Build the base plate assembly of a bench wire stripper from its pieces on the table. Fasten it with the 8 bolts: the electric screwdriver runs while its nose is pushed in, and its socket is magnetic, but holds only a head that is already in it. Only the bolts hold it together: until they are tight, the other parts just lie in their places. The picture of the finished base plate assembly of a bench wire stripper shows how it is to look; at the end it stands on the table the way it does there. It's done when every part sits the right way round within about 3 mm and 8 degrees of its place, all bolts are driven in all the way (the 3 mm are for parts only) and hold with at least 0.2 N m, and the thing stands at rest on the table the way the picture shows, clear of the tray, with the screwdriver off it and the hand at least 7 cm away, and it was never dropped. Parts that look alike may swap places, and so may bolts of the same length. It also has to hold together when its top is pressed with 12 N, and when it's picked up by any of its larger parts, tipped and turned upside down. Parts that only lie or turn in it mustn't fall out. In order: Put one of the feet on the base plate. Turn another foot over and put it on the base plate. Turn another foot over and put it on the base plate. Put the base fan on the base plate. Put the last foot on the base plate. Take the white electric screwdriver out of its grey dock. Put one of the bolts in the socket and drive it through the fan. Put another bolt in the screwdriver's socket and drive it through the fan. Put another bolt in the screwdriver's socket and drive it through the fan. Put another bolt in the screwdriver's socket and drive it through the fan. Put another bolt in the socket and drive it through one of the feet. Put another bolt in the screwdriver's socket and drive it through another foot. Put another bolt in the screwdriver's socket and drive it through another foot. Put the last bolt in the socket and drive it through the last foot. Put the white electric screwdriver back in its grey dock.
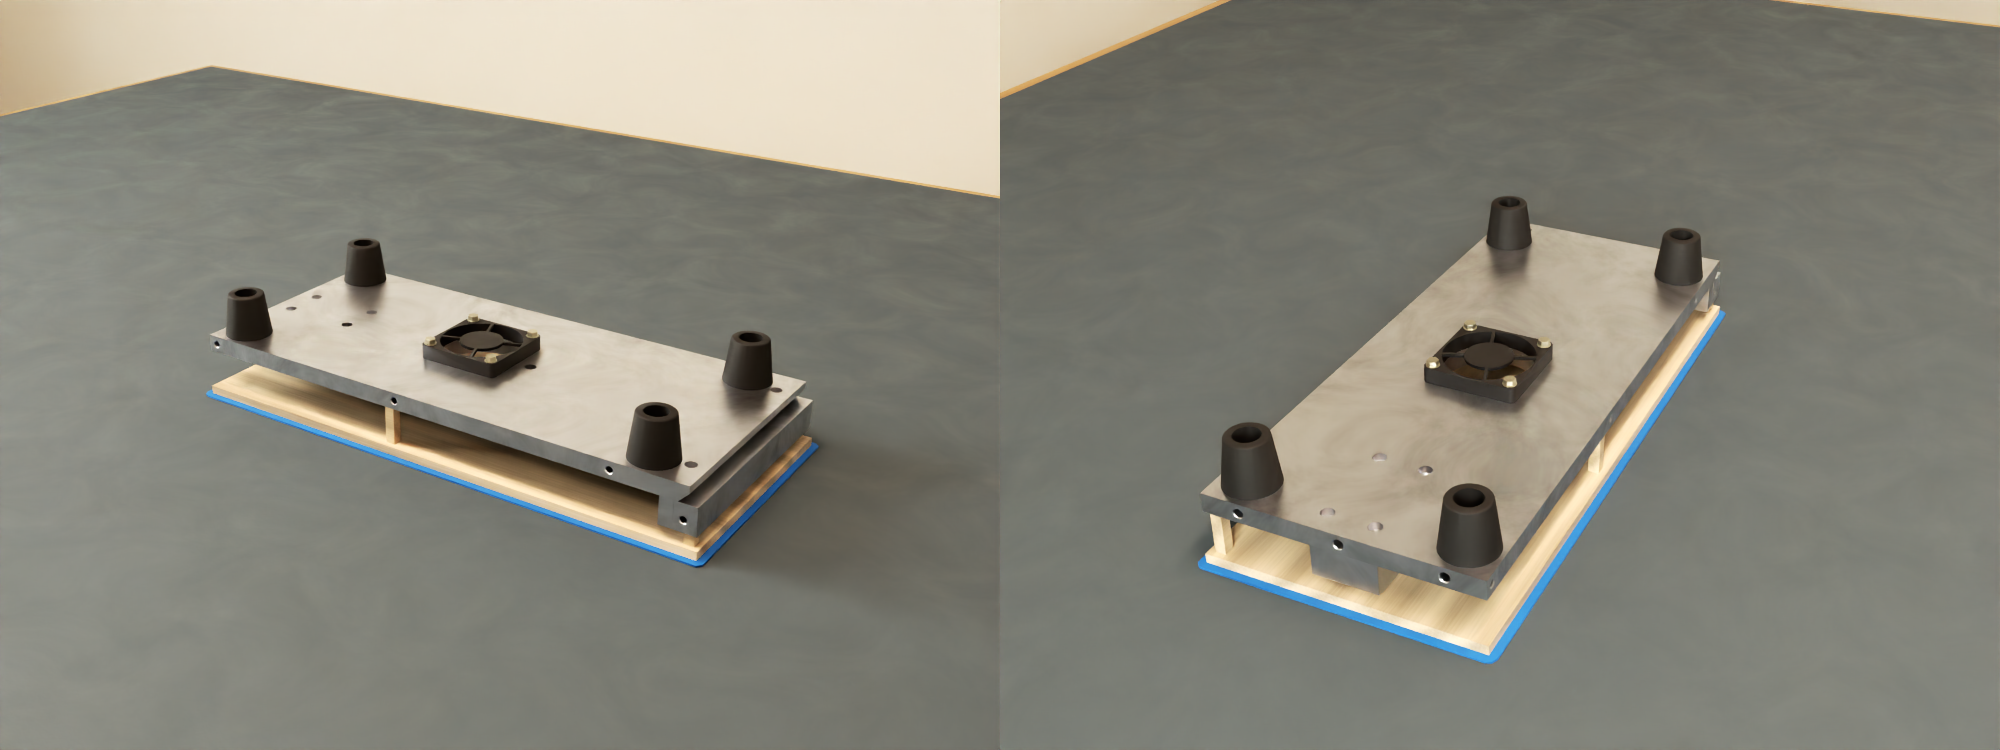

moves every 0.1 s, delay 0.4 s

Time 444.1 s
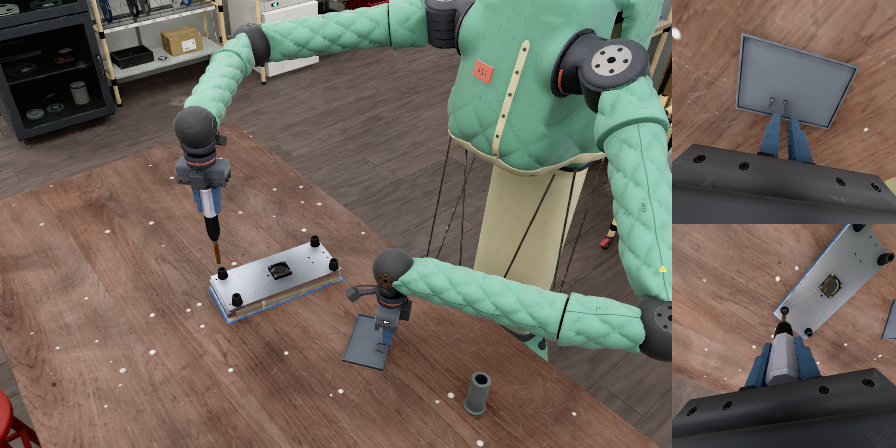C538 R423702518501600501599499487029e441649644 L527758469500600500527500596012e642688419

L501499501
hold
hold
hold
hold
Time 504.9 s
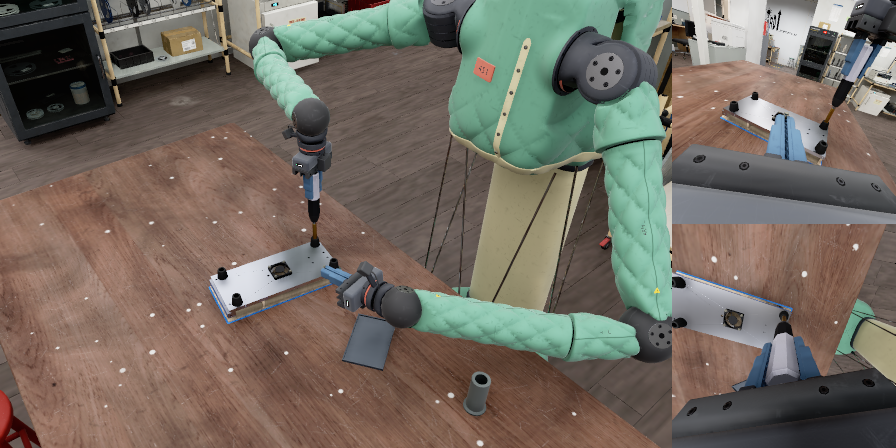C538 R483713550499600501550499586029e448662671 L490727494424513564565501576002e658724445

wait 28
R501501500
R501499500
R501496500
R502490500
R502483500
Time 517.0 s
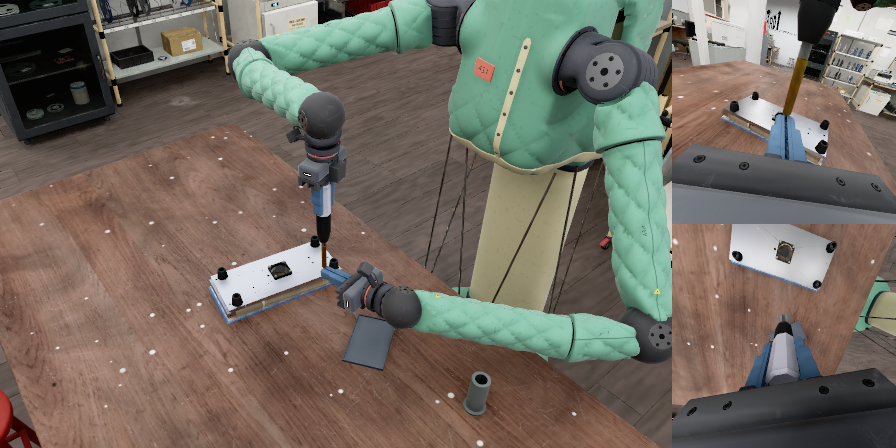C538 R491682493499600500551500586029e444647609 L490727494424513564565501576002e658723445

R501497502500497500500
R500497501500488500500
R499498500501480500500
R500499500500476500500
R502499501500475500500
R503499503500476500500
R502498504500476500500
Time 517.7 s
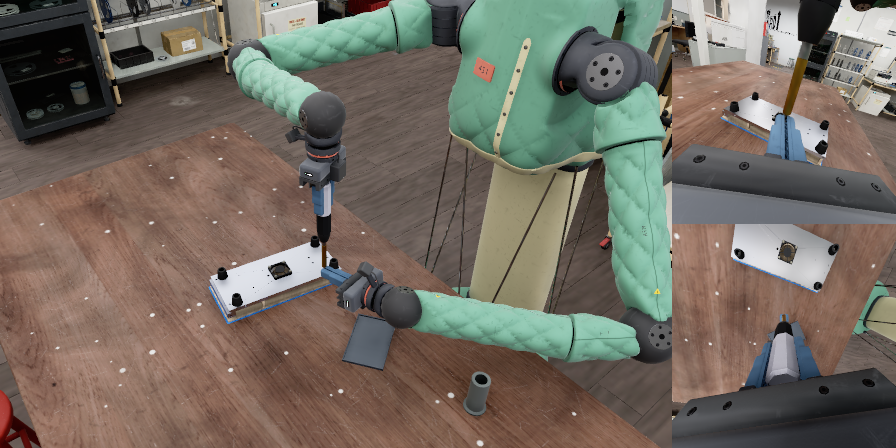C538 R491682493499600500545500590029e444647609 L490727494424513564565501576002e658724445

R500498504500475499500
R498499504500475499500
R497499502501475499500
R497499500501476500500
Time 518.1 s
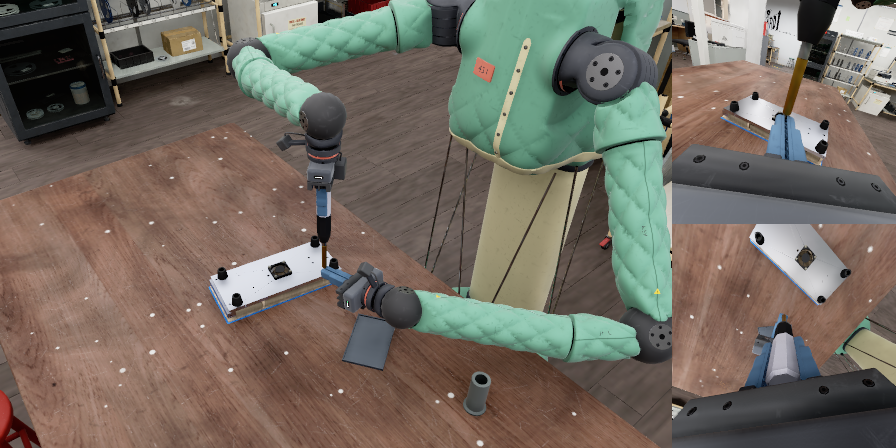C538 R491682493498600500510500599029e444646609 L490727494424513564565501576002e658723445

R500498499501476500500
R502498500500475501500
R503498502500475501500
R502498503500479500500
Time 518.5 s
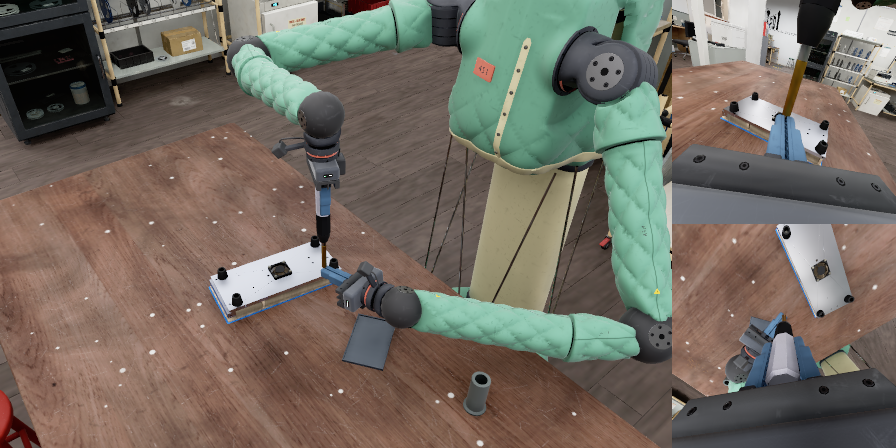C538 R491683494499600499473501596029e443645610 L490727494424513564565501576002e658723445

R500499503500495500500
R499499503500508500500
R500499502501509500500
hold
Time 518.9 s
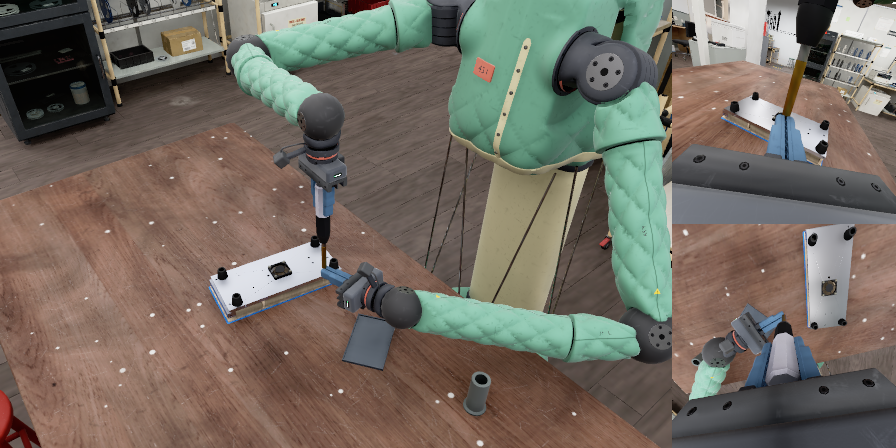C538 R491683494499600499440500580029e443644609 L490727494424513564565501576002e658724445

hold
R500499502
hold
L500498501500500500514
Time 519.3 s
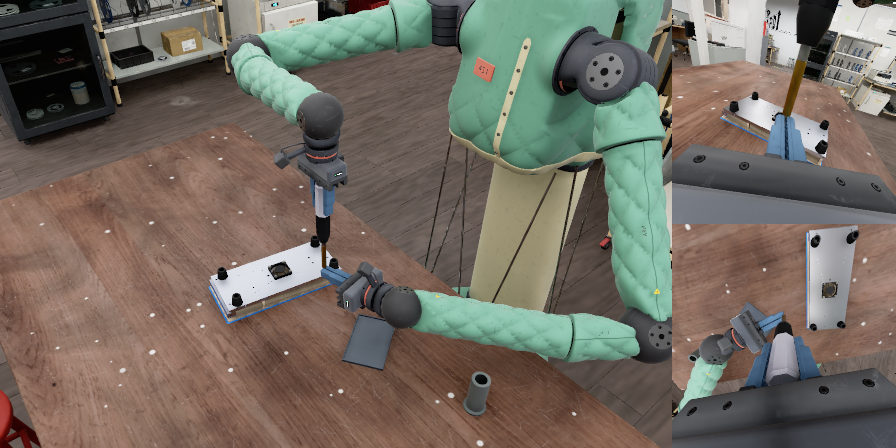C538 R491683494499600499441501581029e443644610 L490727494424513564565501576002e658723445

L500498501500500500510
hold
hold
hold
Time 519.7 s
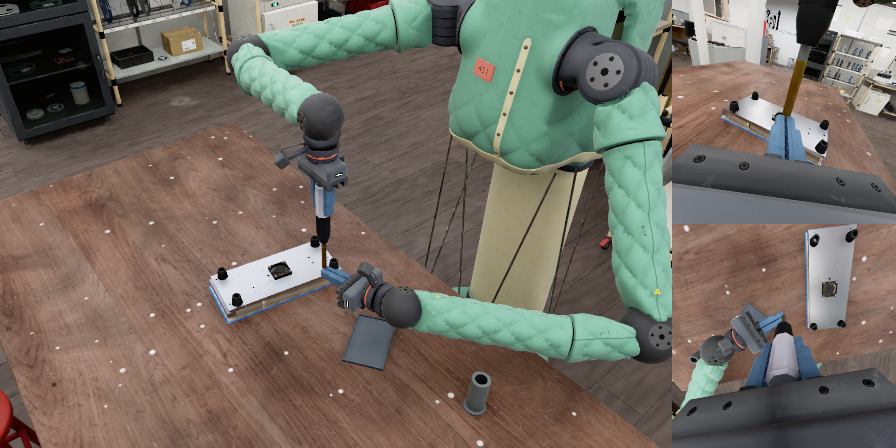C538 R491683494499600499441500581029e443644610 L490727494424513564565501576002e658723445

hold
hold
hold
hold
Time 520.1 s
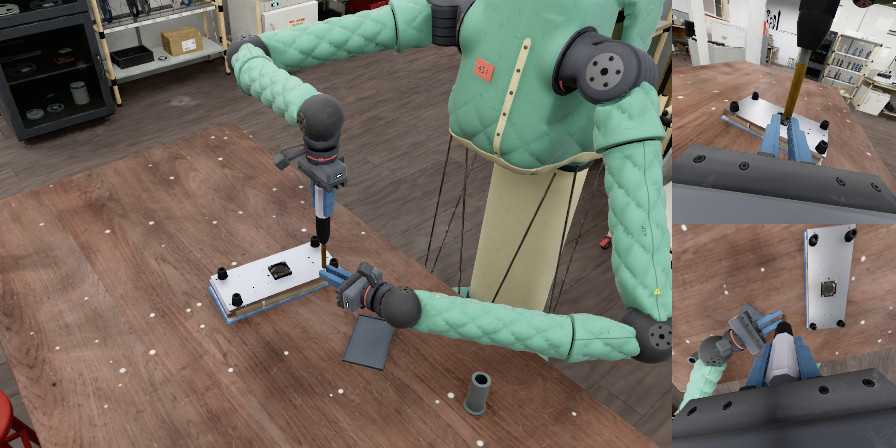C538 R491683494499600500441500581029e443644609 L490727494424513564565501576012e658723445

hold
hold
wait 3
R501497502499500500500 L501498501
R500496501 L503497499
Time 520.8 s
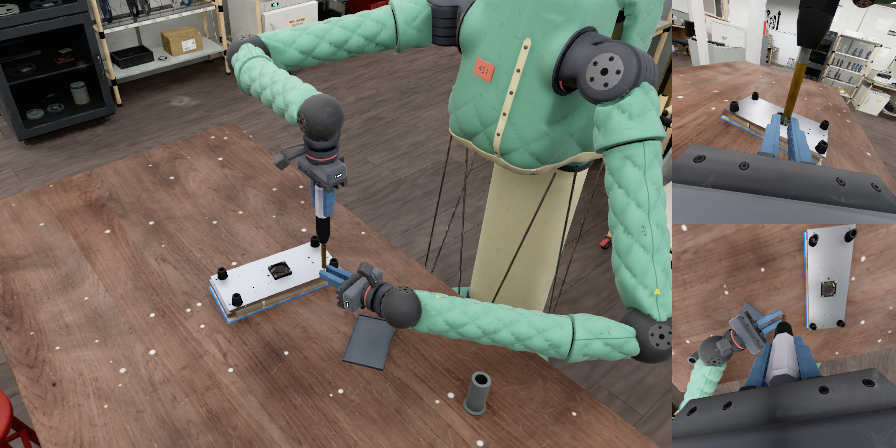C538 R491683494499600500441500581029e443644610 L490727494424513564565501576012e658723445

R500495503499499500500 L507496495
R502495507500498500500 L512496489499500498500
R504498516500496500500 L517495483499500496500
R505504527500493500500 L523493475498500493500
R506511538500490500500 L526491469497499490540
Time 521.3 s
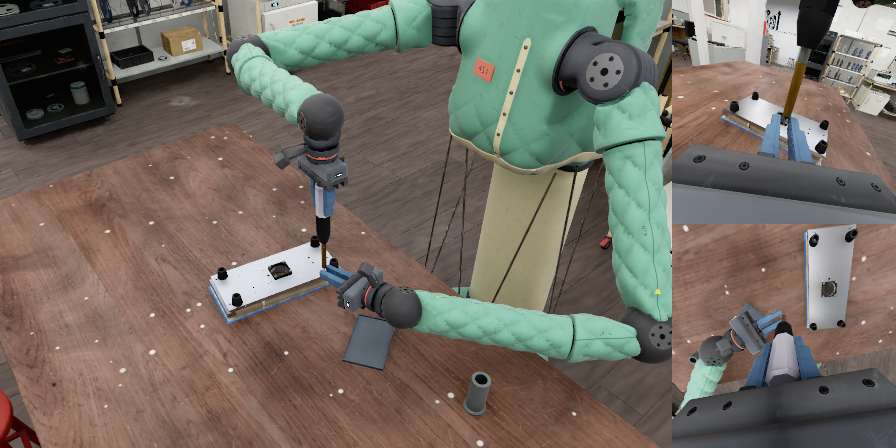C538 R491683494499600499441500581029e443644610 L490727493424513564565501576012e658723445

R508517547500488500500e496508539 L528490464496499487540
R508521549500488499500 L530491462495498485540
R507523547500488499500 L531488459495498484534
R506521537500490500500 L530486460495498484500
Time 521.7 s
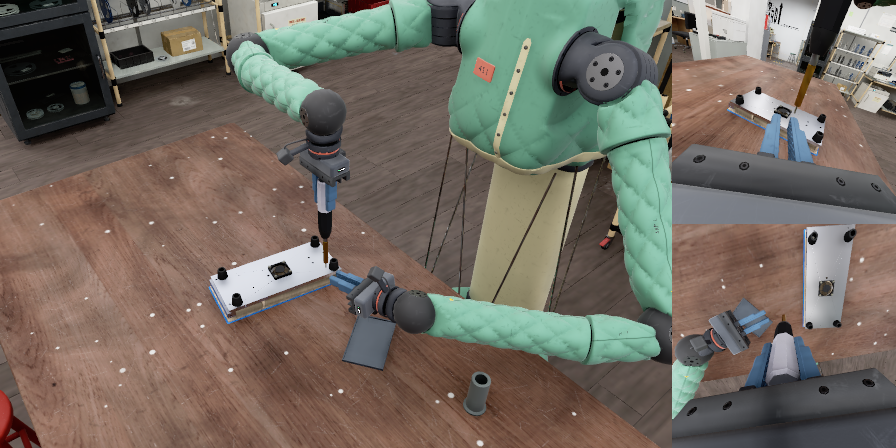C538 R492684500499600499436500577029e442645615 L498725485425518564565498576012e665716440

R505519529501492500500 L530486458494497484500
R504515518501495500500 L530486458494497484500
R501512509 L530487457495497484500
R500508503 L531488458495496484500
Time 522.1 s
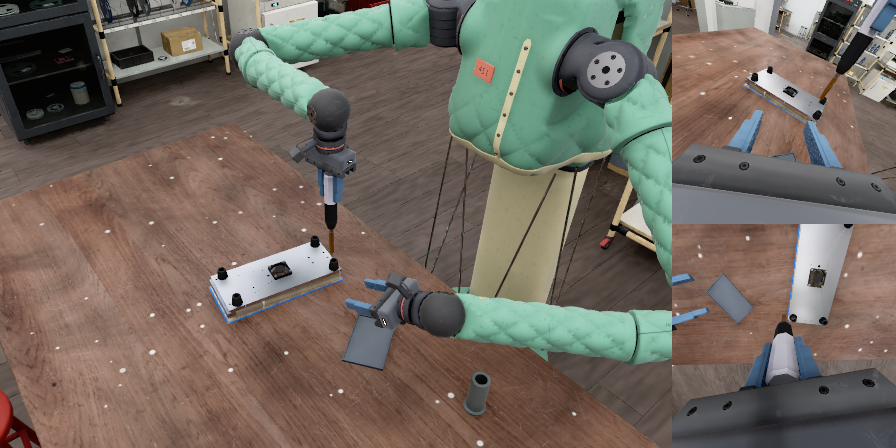C538 R495693519500600498424501565029e441649633 L510721469429537560561490579060e676697427

R499505501 L531489459494496485500
L532488459493496485500
R500499502 L532487461493495485500e508473494
L532485460493495485500
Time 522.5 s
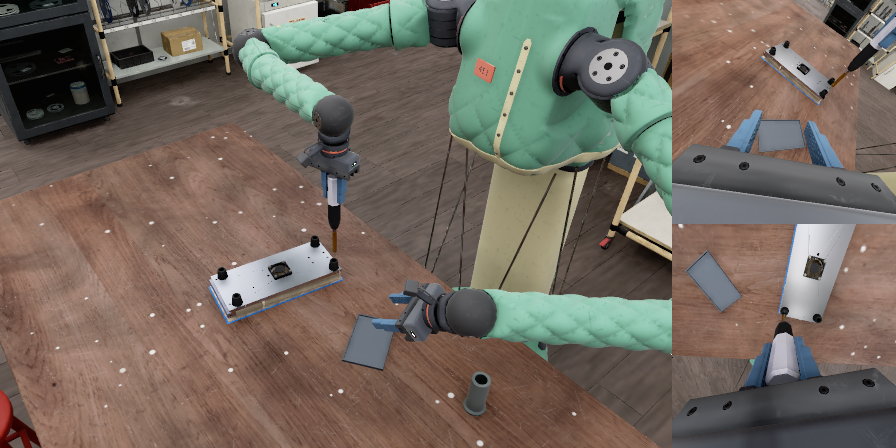C538 R496701527500600499419500558029e442652641 L523716450438557553554482582060e684679420

L532485458493495485500
L530487458493494486500
L529488458493494486500
L529488457492494486500
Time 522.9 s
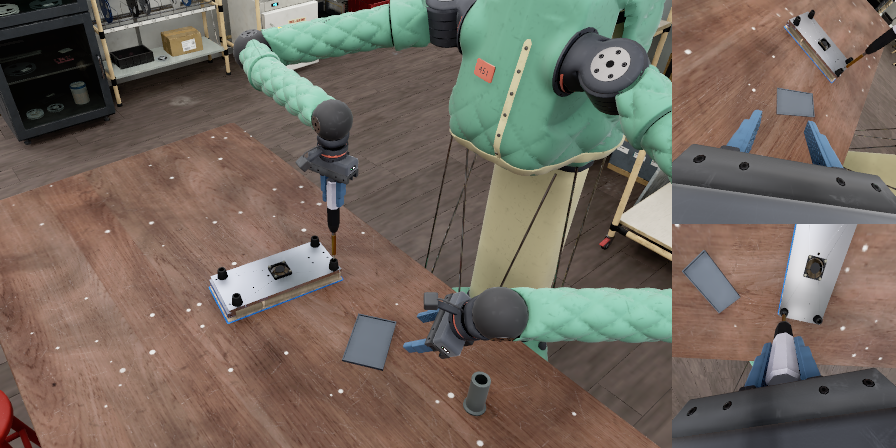C538 R496702527500600499419500559029e442653641 L537712432449574543544479587060e691665417

L529487458492494486500
L531485456492494486500
L532484456492494487500
L533484456491493487500
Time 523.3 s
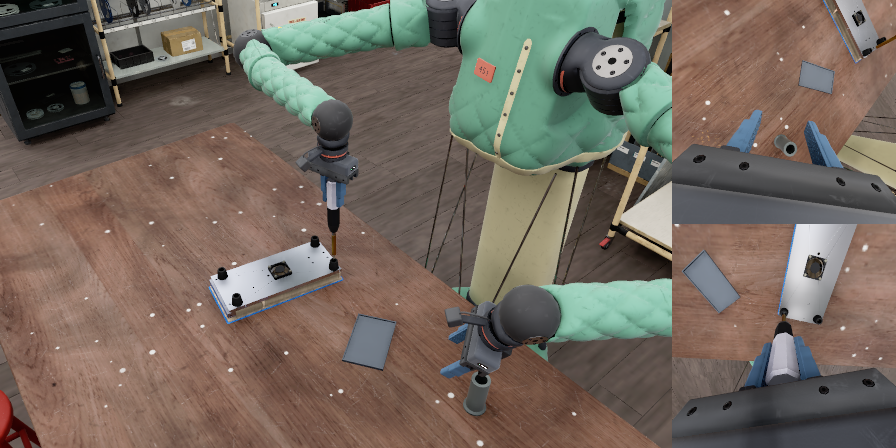C538 R496703527500600499419500559029e442653642 L550707413463587531532480593060e696655416

L533485459491493487500
L532487463491494488500
L528489467491495489500e495494497
L522491474493496491500
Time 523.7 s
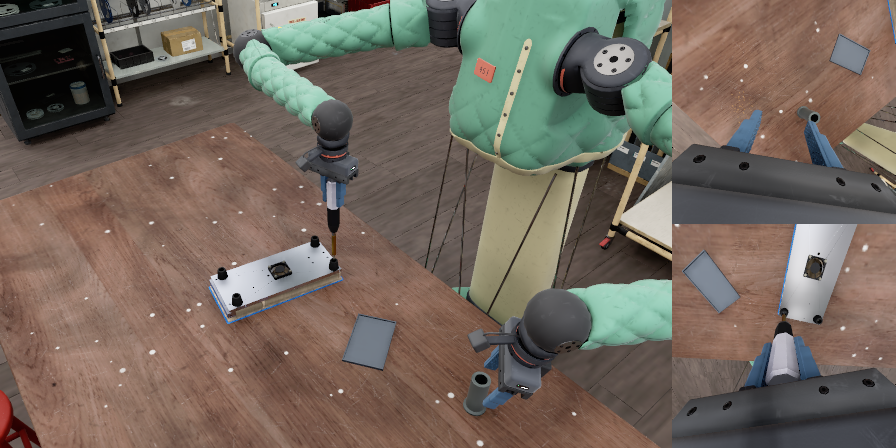C538 R496703527500600499419500559029e442653642 L563701394479596518519486597060e698650416

L514492483495497495500
L508494491497498497500
hold
hold
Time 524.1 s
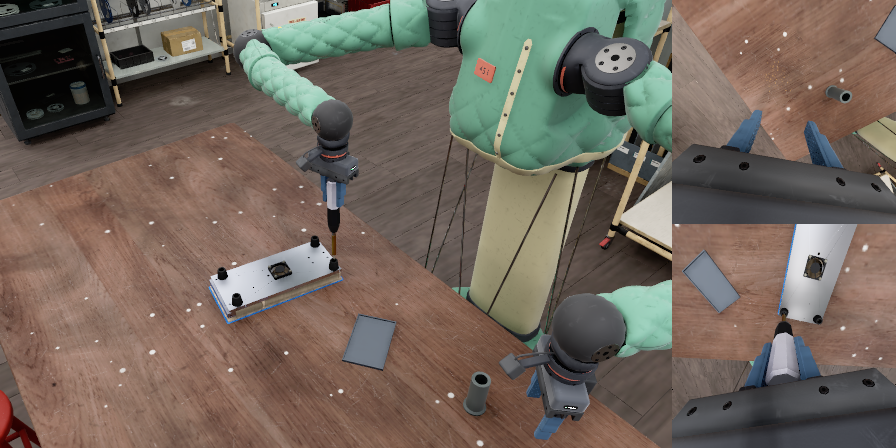C538 R496703527500600499419500559029e442653642 L577696377495600505508496600060e700645416

hold
hold
hold
hold
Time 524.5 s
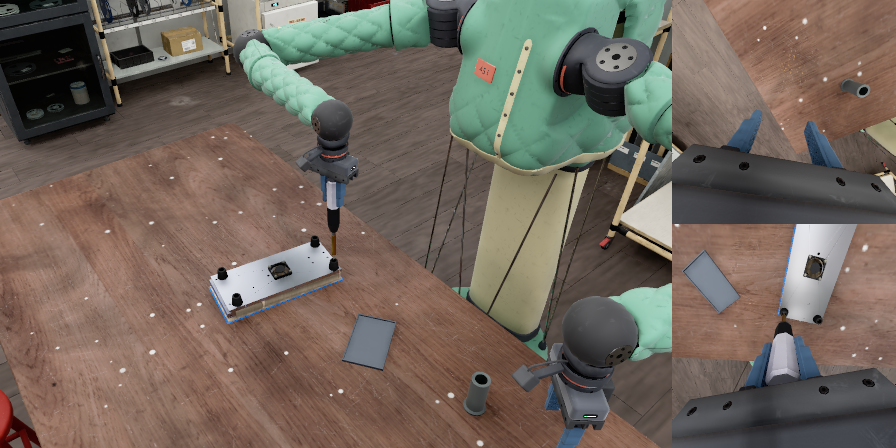C538 R496702527500600499419500559029e442653642 L581694372500600500505500600060e700644416

hold
hold
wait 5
R500499501
R500501501
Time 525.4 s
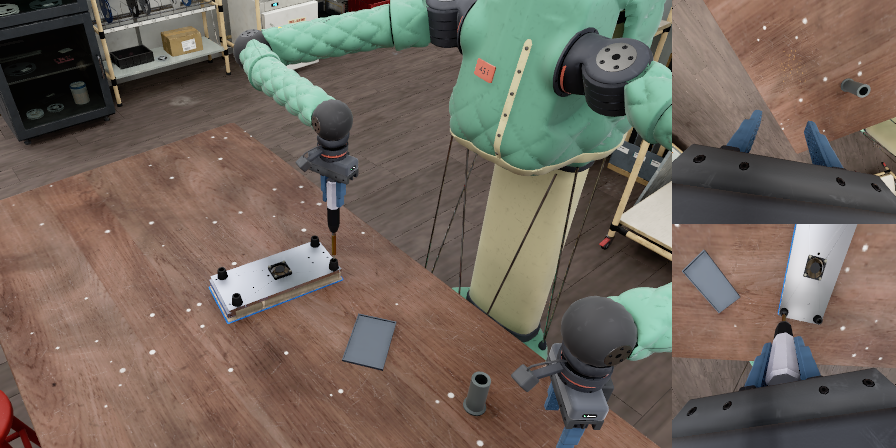C538 R496703527500600499419500559029e442653642 L581694372500600500505500600060e700644416

R501504501
R501506500
R500507500
R500507500
R500505501
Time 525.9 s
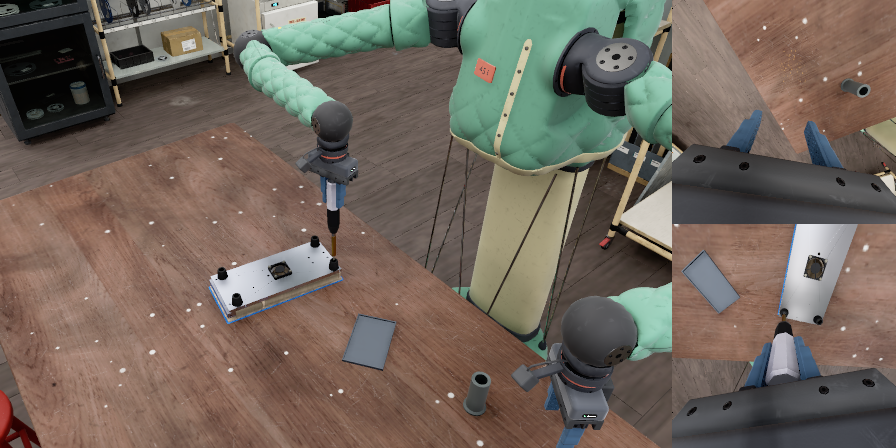C538 R496703527500600499419500559029e442653642 L581694372500600500505500600060e700644416

R500503502
hold
hold
hold
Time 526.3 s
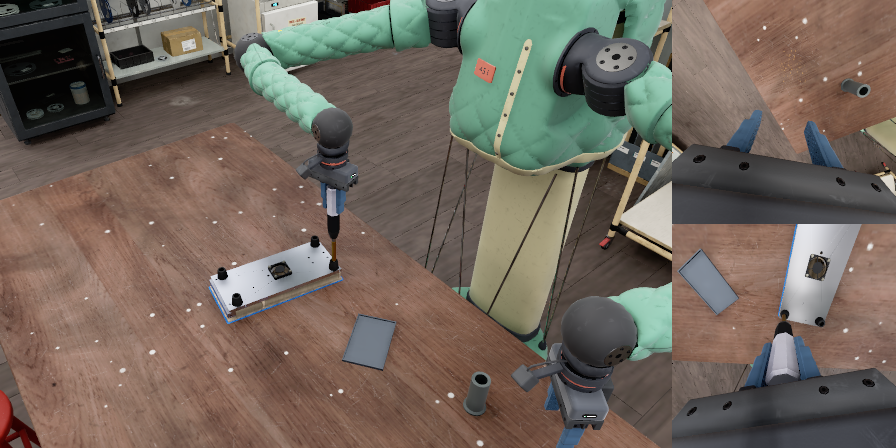C538 R496707527500600499419500559029e442655641 L581694372500600500505500600060e700644416

hold
L500498501
hold
hold
hold
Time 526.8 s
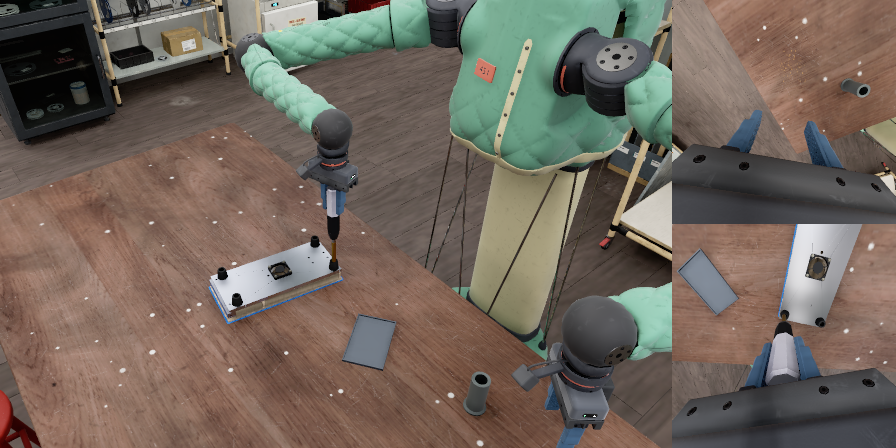C538 R496708527500600499419500559029e443656642 L581694372500600500505500600060e700644416

hold
R500498502
R500497502
R501496502
R501494501
R500494501
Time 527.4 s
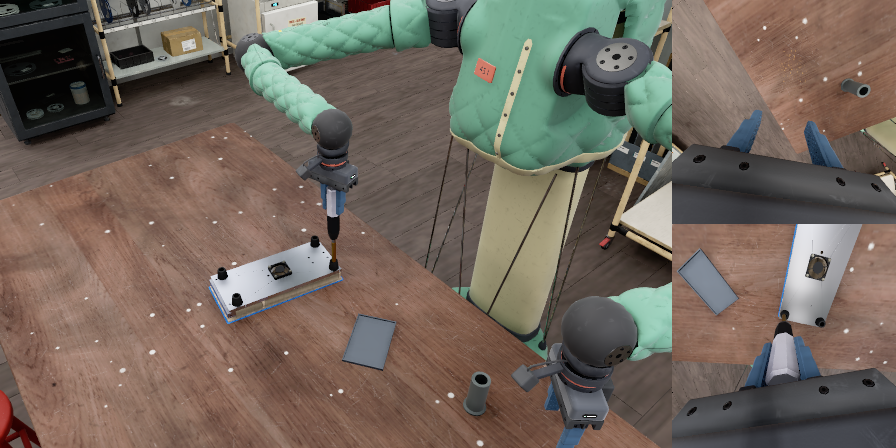C538 R496708527500600499419500559029e443656642 L581694372500600500505500600060e700644416

R500494501
R500496502
hold
hold
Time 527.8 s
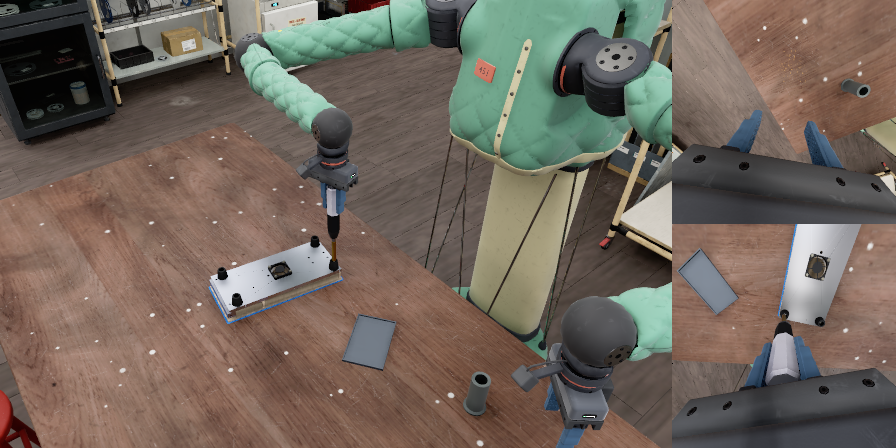C538 R496707527500600499419500559029e442655642 L581694372500600500505500600060e700644416

hold
hold
hold
hold
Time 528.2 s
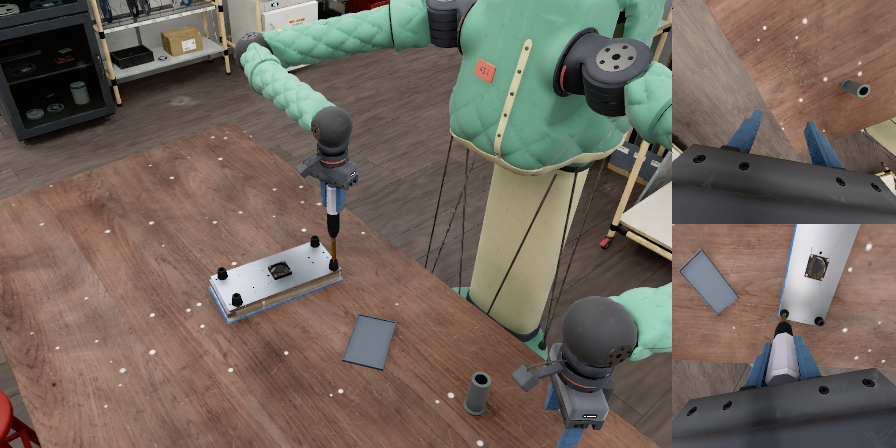C538 R496706527500600499419500559029e442655642 L581694372500600500505500600060e700644416

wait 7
R500499502
R500501502
R501503502
R501503502
hold
R500500502
hold
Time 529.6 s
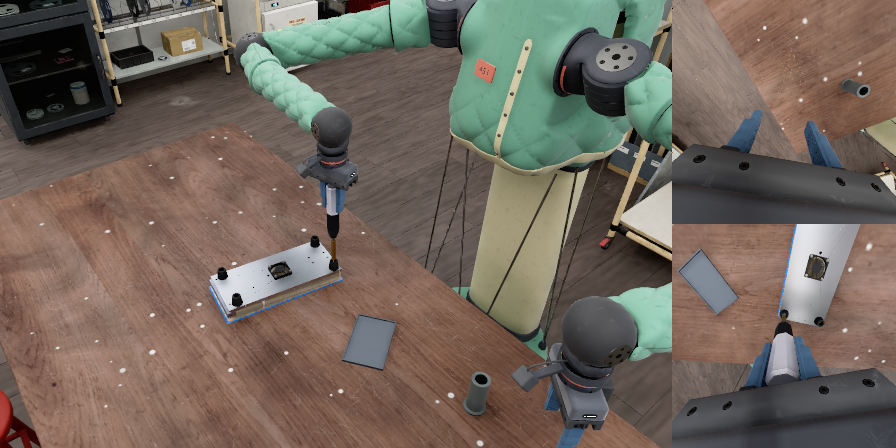C538 R496707527500600499419500559029e442655642 L581694372500600500505500600060e700644416

hold
hold
hold
hold
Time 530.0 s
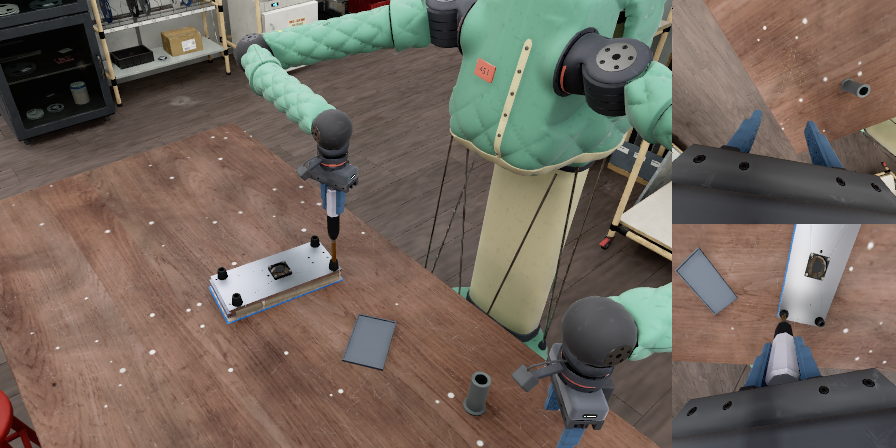C538 R496708527500600499419500559029e443656642 L581694372500600500505500600060e700644416

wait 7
R500499501
hold
R500500501
R500498501
hold
hold
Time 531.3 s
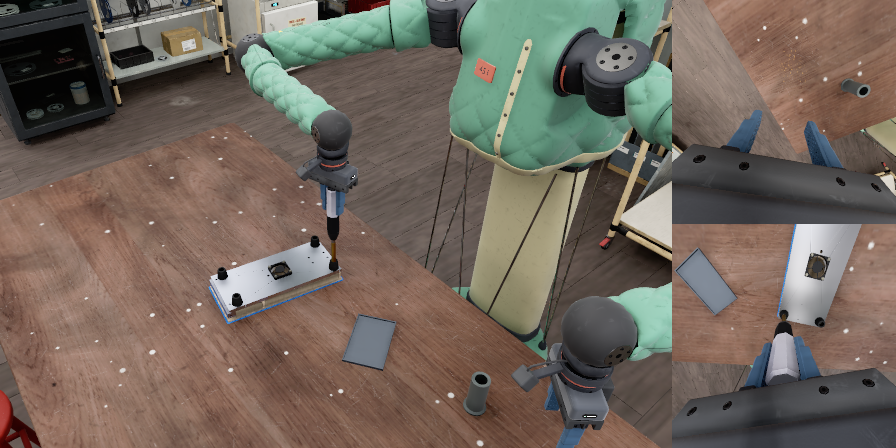C538 R496709527500600499419500559029e443656642 L581694372500600500505500600060e700644416

hold
hold
R501498502
hold
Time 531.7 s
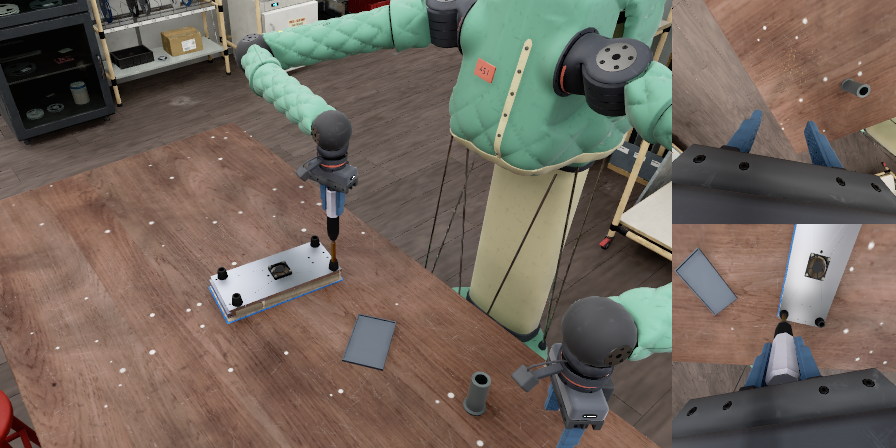C538 R496709527500600499419500559029e443656642 L581694372500600500505500600060e700644416

hold
R500499501
R499499501
R499500502
R499500502
R500500502
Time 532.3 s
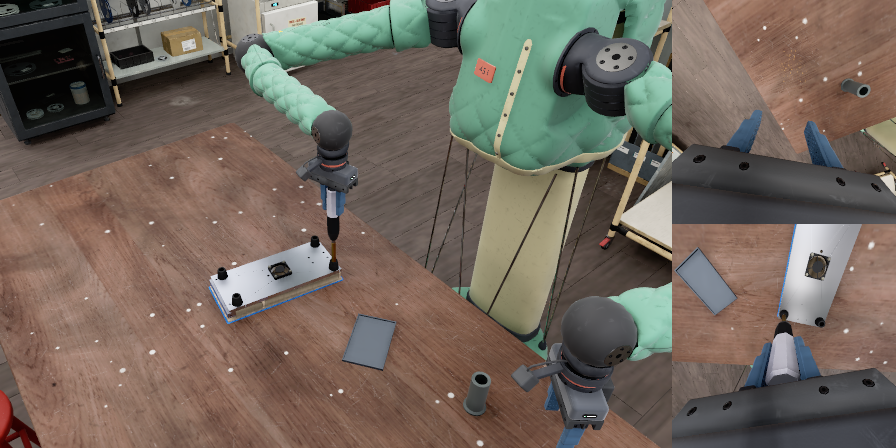C538 R496709527500600499419500559029e443656642 L581694372500600500505500600060e700644416

hold
R501499501
hold
hold
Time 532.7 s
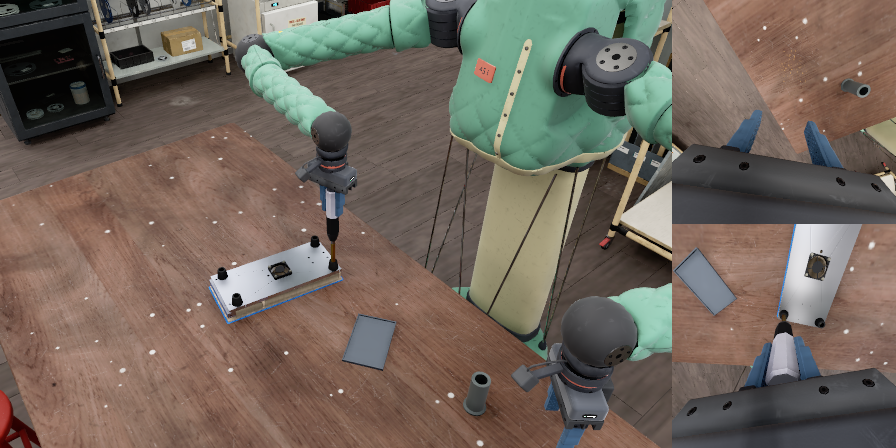C538 R495710527500600499419500559029e443657642 L581694372500600500505500600060e700644416

hold
R500499501
hold
R500498502
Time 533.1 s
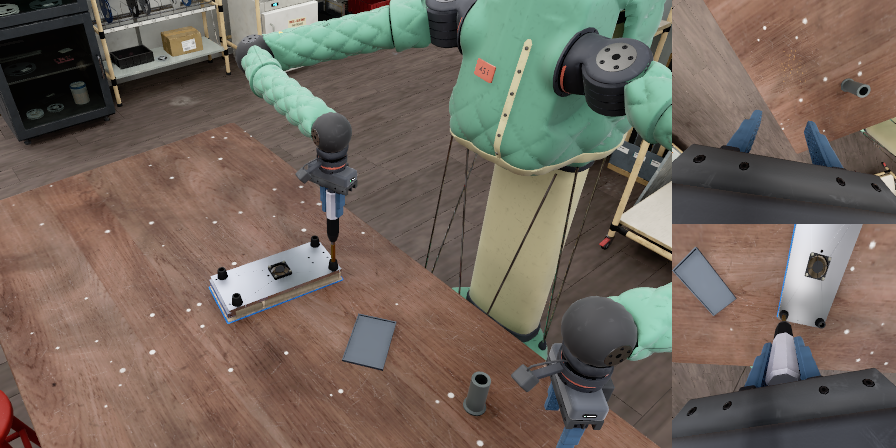C538 R496710527499600499419500559029e443657642 L581694372500600500505500600060e700644416

R501498501
hold
hold
hold
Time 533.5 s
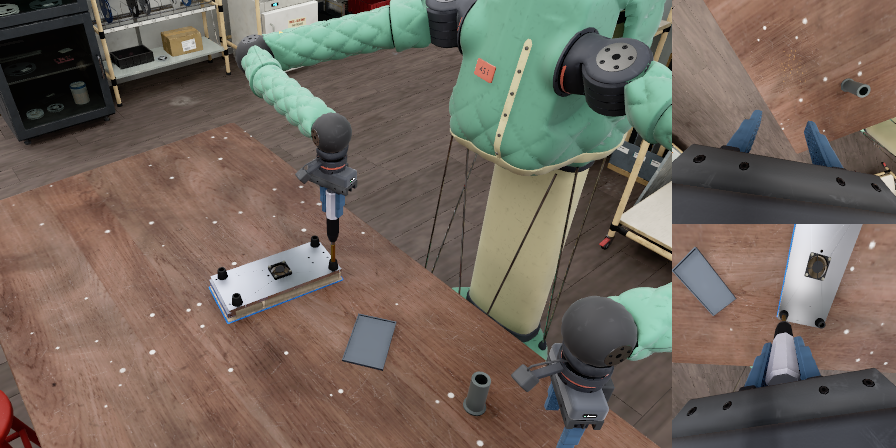C538 R496710527500600499419500559029e443657642 L581694372500600500505500600060e700644416

R500498502
hold
hold
R500498501
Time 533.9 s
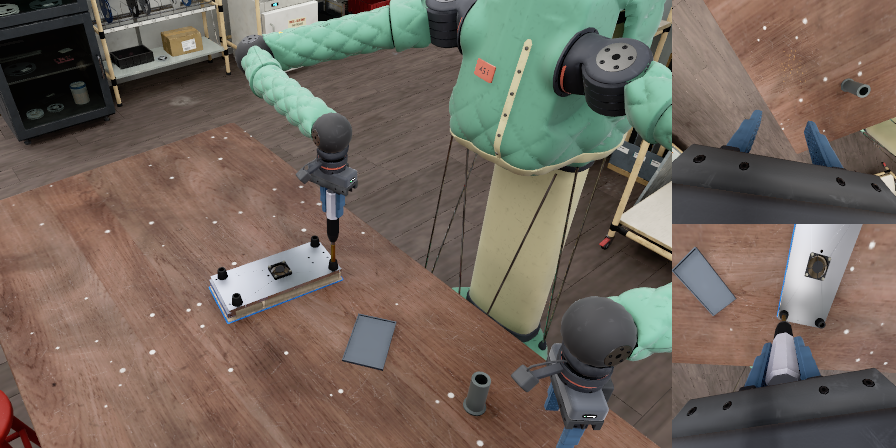C538 R496710527499600499419500559029e443657642 L581694372500600500505500600060e700644416

R500499500
hold
R502500500
R502500501
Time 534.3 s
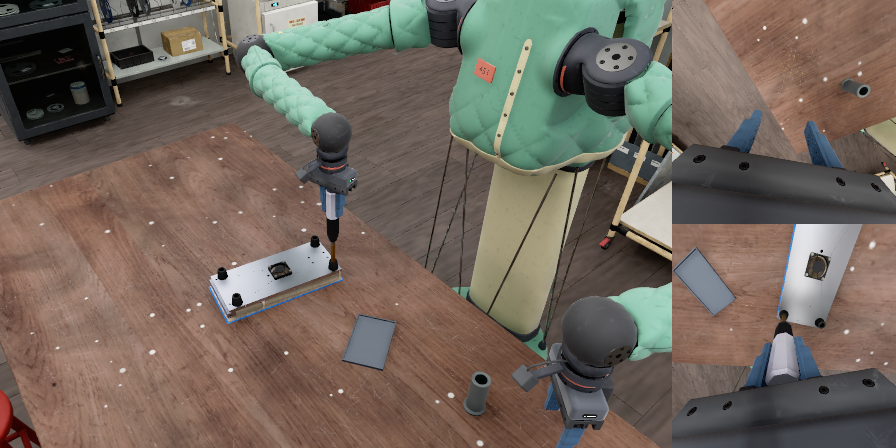C538 R496710527500600499419500559029e443657642 L581694372500600500505500600060e700644416

R502500503
R501500504
R500499504
R499499503
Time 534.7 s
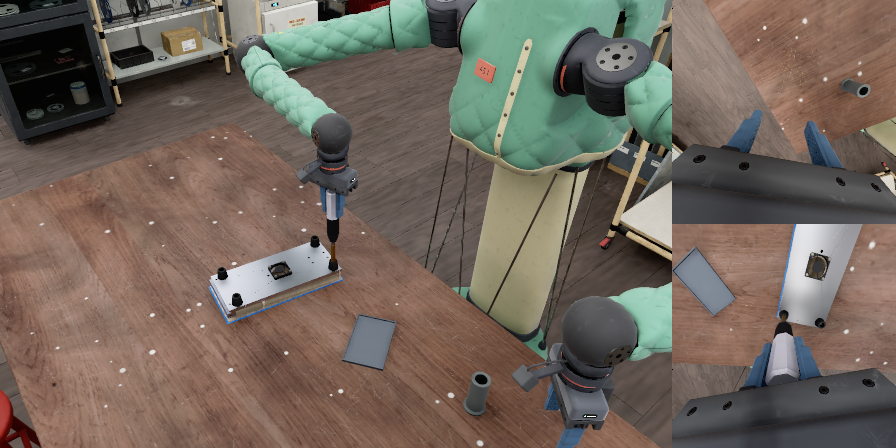C538 R496710527499600500419499559029e443657641 L581694372500600500505500600060e700644416

R498499501
R498499500
R499499499
R501500499
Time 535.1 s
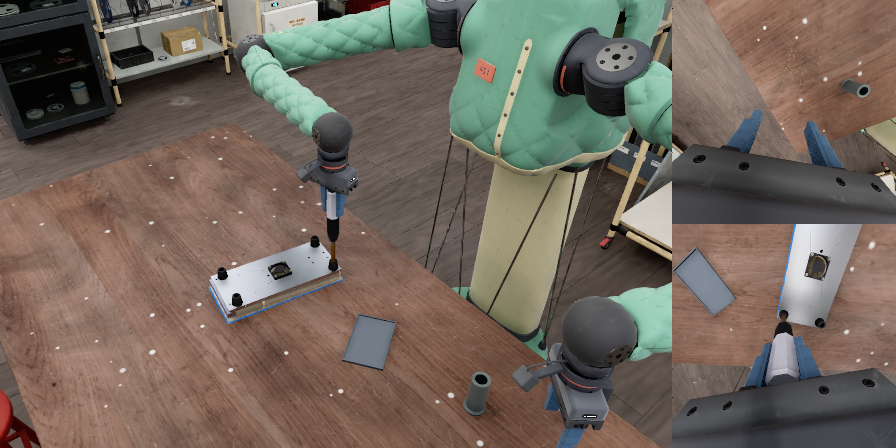C538 R496710528499600498419500559029e443657643 L581694372500600500505500600060e700644416

R503500500
R503500502
R502499504
R501499505
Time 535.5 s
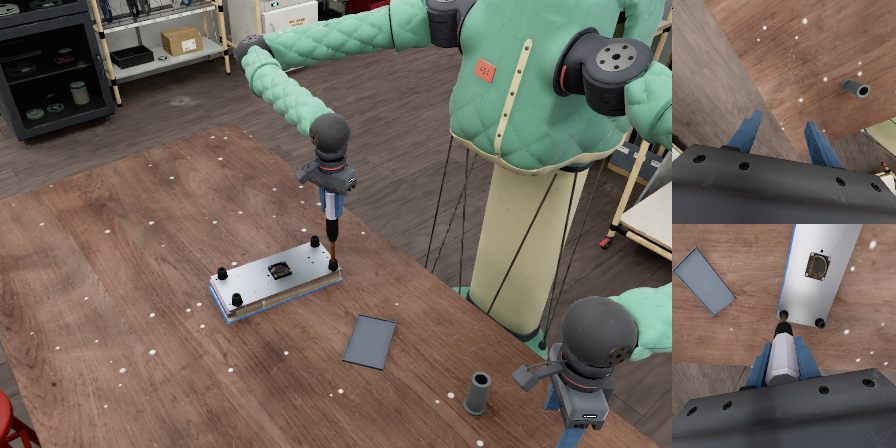C538 R495710527500600500419500559029e443657642 L581694372500600500505500600060e700644416

R500499505
R499499503
R499499501
R500499500
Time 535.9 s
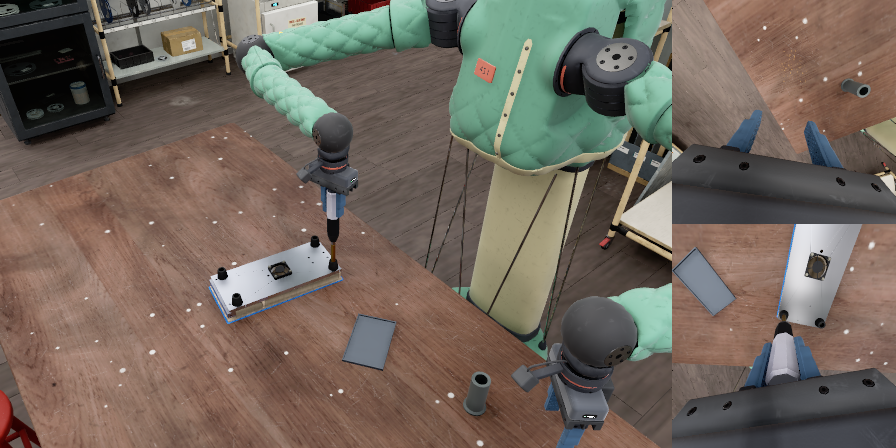C538 R496710527499600499419500559029e443657642 L581694372500600500505500600060e700644416

hold
hold
hold
hold
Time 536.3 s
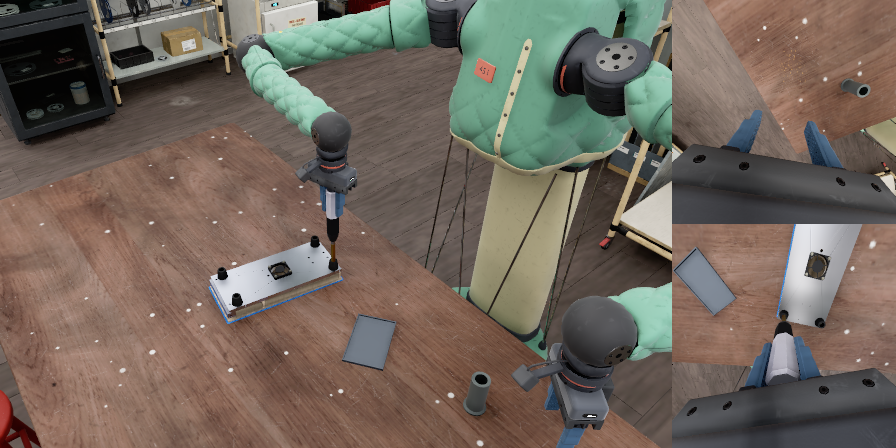C538 R496710528500600498419501559029e443657643 L581694372500600500505500600060e700644416

hold
R500500501
R500501501
R500502502
hold
R500501502
R500502501
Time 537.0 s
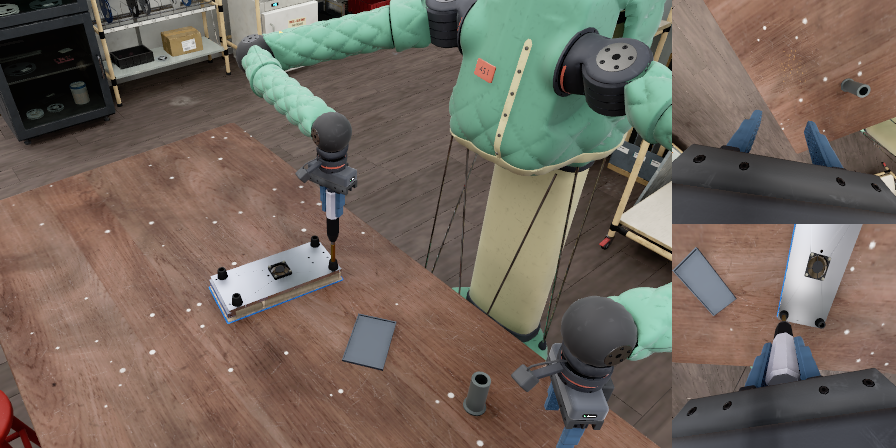C538 R496710527500600499419500559029e443657643 L581694372500600500505500600060e700644416

hold
hold
hold
R501502502
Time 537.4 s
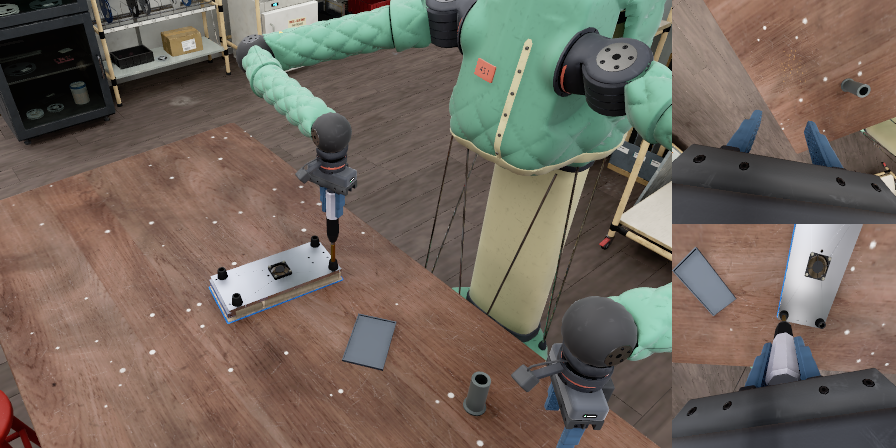C538 R496711528500600498419501559029e443657643 L581694372500600500505500600060e700644416

hold
hold
hold
R500502502
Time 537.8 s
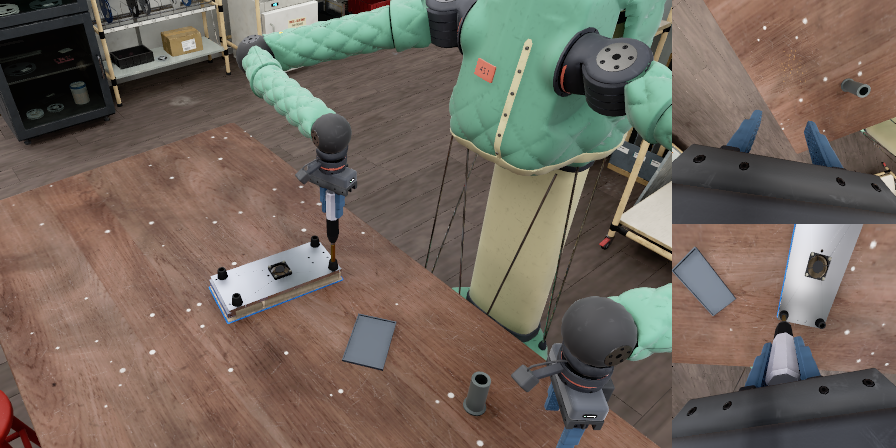C538 R496711527500600499419500559029e443657643 L581694372500600500505500600060e700644416

hold
hold
hold
hold
